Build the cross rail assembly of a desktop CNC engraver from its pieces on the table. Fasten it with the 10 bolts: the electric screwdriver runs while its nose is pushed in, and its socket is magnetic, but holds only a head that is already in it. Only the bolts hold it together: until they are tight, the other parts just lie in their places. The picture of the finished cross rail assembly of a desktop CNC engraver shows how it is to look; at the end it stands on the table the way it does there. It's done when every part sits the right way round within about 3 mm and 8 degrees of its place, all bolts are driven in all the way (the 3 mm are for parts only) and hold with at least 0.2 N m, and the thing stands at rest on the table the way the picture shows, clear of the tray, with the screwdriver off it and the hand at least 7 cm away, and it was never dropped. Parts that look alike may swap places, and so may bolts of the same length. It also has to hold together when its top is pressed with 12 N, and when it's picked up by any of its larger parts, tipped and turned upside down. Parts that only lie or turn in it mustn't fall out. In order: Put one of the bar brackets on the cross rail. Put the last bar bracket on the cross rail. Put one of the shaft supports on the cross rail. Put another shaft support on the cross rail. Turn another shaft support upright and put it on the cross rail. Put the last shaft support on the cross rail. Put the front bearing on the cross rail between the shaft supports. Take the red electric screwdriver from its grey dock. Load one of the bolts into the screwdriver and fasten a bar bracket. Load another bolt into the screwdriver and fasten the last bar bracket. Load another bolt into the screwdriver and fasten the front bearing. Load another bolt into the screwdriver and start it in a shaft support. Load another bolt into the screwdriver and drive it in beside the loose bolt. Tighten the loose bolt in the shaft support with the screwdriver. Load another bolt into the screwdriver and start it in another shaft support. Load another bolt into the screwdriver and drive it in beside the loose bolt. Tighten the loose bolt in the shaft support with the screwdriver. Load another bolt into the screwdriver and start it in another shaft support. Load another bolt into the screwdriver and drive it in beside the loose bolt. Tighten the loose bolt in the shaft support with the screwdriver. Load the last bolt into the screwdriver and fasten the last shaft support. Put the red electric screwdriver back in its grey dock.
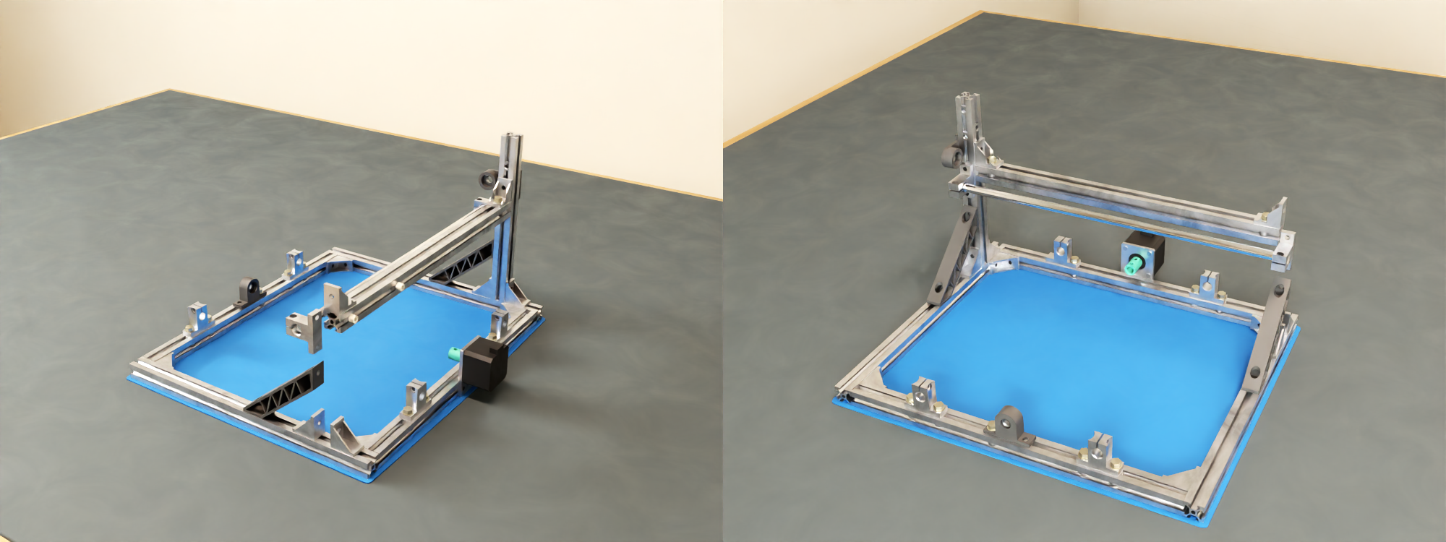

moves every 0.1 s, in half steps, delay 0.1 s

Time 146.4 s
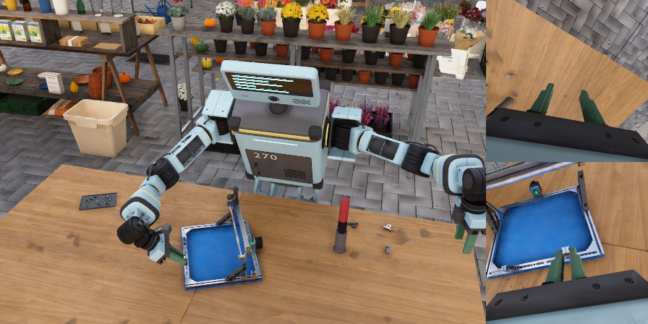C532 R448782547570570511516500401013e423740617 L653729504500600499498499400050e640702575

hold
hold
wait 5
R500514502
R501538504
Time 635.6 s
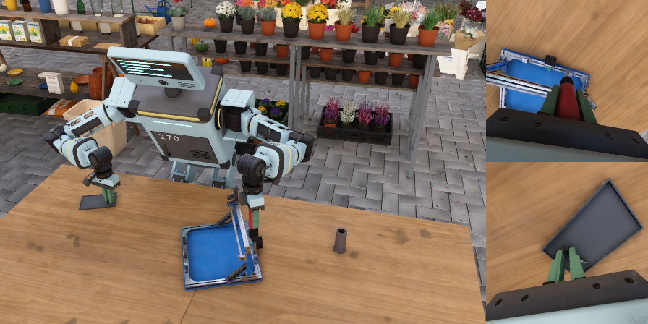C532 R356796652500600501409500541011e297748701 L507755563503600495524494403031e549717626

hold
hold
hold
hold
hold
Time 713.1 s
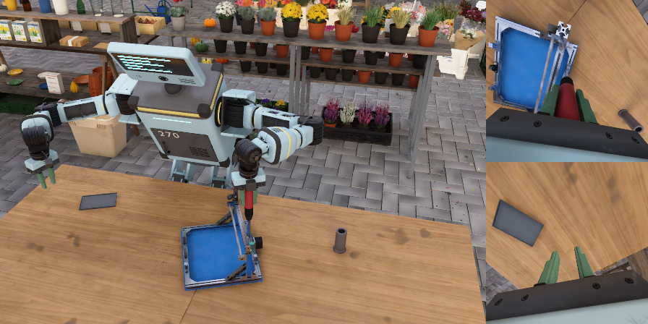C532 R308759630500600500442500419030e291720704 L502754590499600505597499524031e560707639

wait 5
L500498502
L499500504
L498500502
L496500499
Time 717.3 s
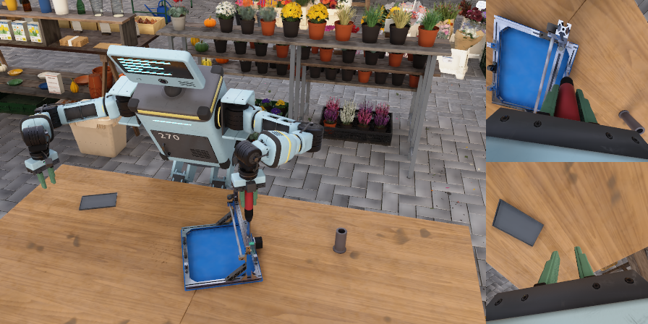C532 R308759630500600500442500419030e291722703 L502756591500600504597499524031e559714638

hold
hold
hold
L500514500
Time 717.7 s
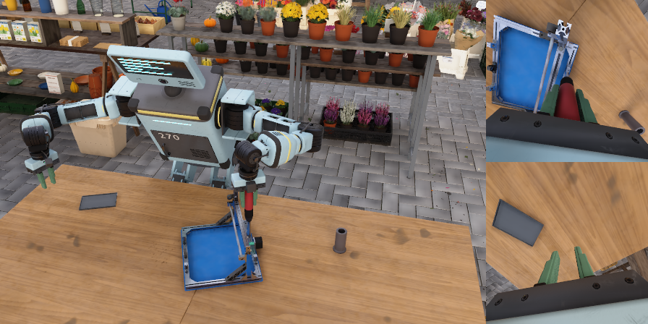C532 R308759630500600500442500419030e291722703 L502756591500600505597499524031e559714638

hold
hold
hold
hold
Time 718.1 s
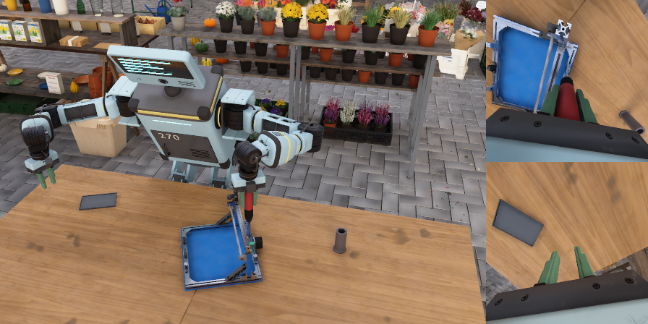C532 R308759630500600500442500419030e291722703 L502756591500600505597499524031e560714638

hold
hold
hold
hold
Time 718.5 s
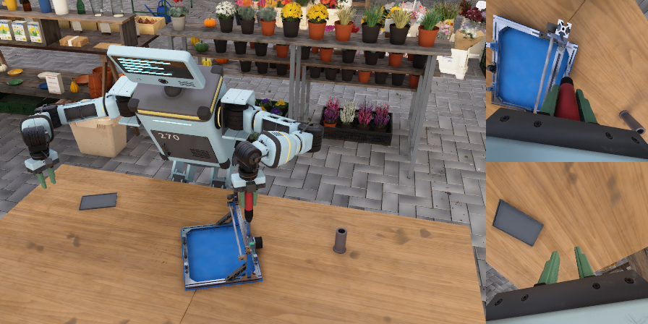C532 R308759630500600500442500419030e291722703 L502756591500600505597499524031e560714638

hold
hold
hold
hold
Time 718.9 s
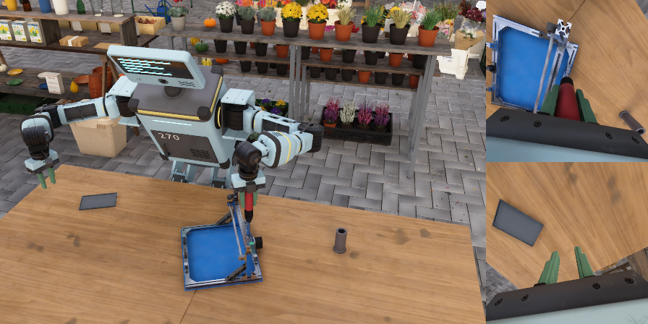C532 R308759630500600500442500419030e291722703 L502756591500600505597499524031e560714638

hold
hold
hold
hold
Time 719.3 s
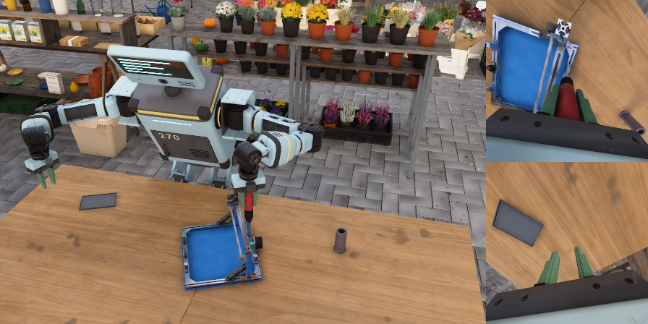C532 R308759630500600500442500419030e291722703 L502757591500600505597499524031e560714638

hold
hold
hold
hold
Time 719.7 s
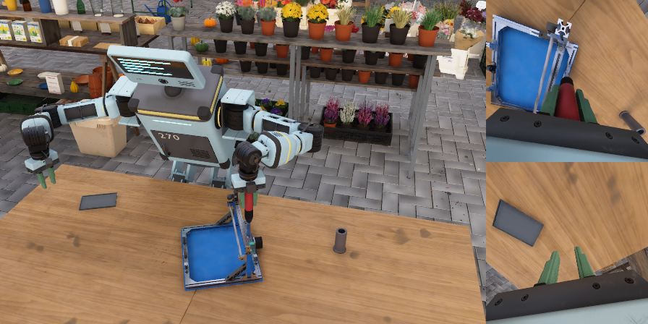C532 R308759630500600500442500419030e291722703 L502757591500600505597499524031e560714638

hold
hold
hold
hold
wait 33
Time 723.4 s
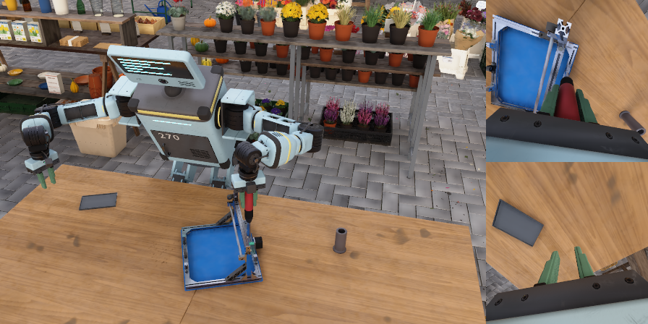C532 R308759630500600500442500419030e291722703 L502757591500600505597499524031e560714638

hold
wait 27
L500496500
L500478500
L500464500
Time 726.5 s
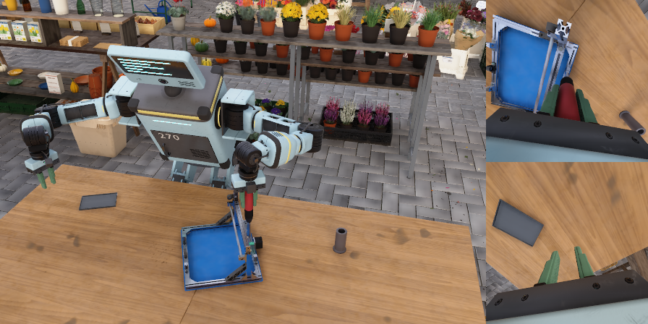C532 R308759630500600500442500419030e291722703 L502755591500600505597499524031e559714638

L500450502
L496432499
L493414496498500500500
L491400496
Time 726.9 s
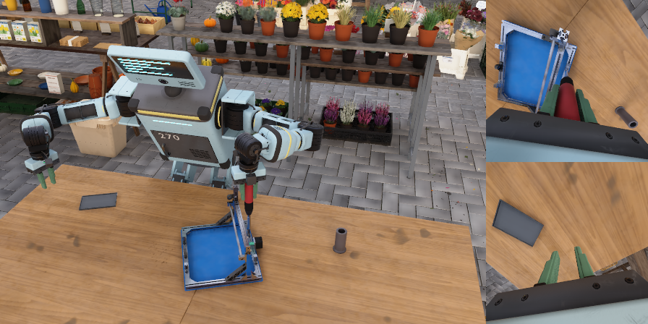C532 R308759630500600500442500419030e291722703 L502744591499600505597500524031e557711635

L489394496496500499500e476458479
L475398491e470440478
L458408484496500499500e458430475
L434440471494500499500
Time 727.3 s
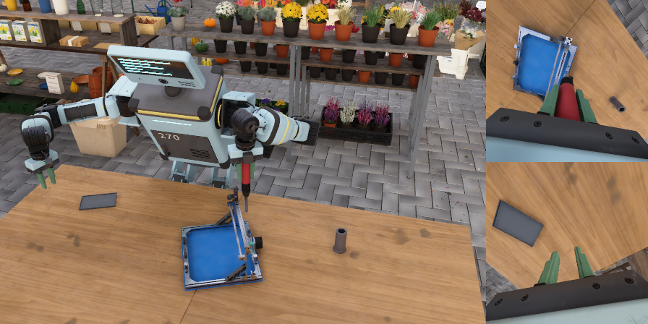C532 R308759630500600500442500419030e291722703 L498722589500600503597500524031e550699630

L418470461e438450463
L425488465
L448498475498500500500
L472504486
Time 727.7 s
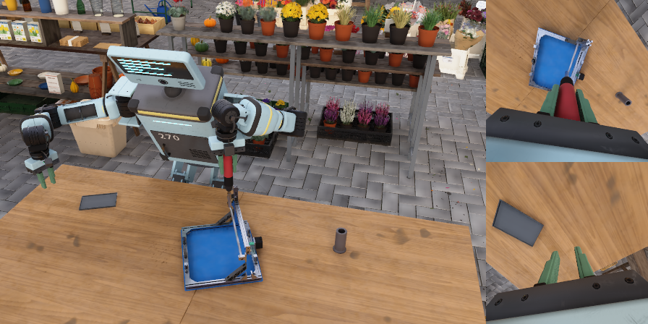C532 R308759630500600500442500419030e291722703 L481716581501600500597499524031e539691623

hold
hold
hold
hold
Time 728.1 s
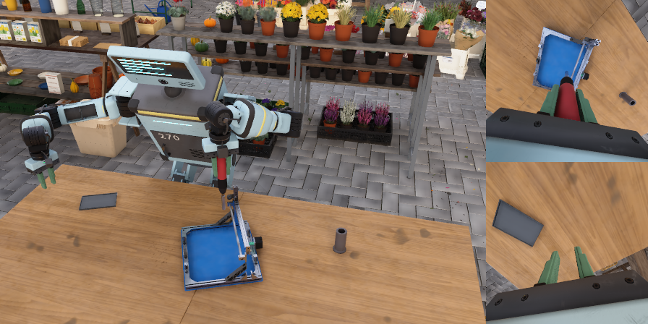C532 R308759630500600500442500419030e291722703 L480716581500600500597500524031e538691622

B499501500
B492505500
B480512500
B467520500
L509494508498500502500 B458526500
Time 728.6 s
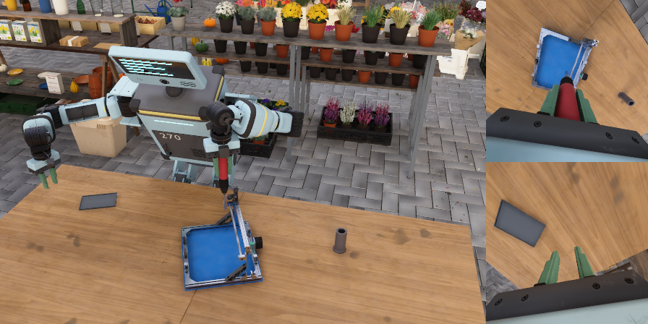C532 R312760633501600501442501419030e297722709 L484717584501600500597499524031e544691628

B452529501
B450530501
B453529500
B461525500
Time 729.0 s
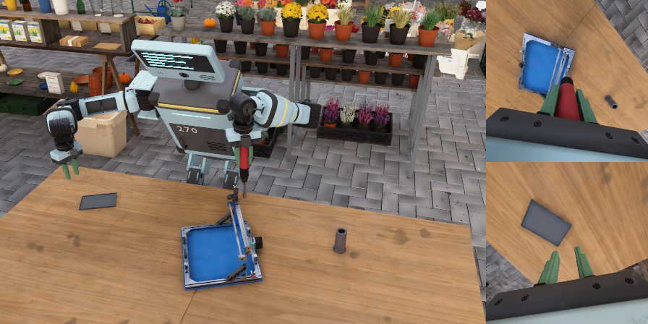C532 R333759652500600500442500419030e316722725 L505716603500600499597500524031e563691645

B472518500
B484510500
hold
hold
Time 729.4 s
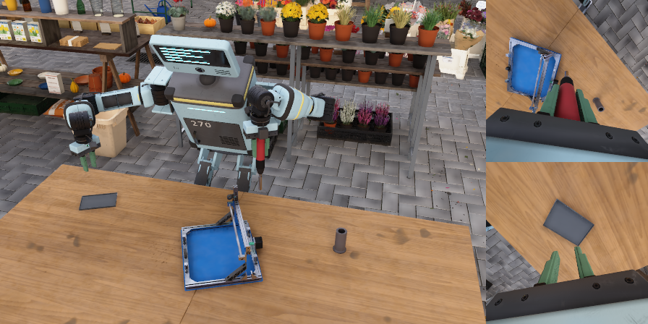C532 R341759659500600500442500419030e323722732 L513716610500600499597500524031e570691651

hold
hold
hold
hold
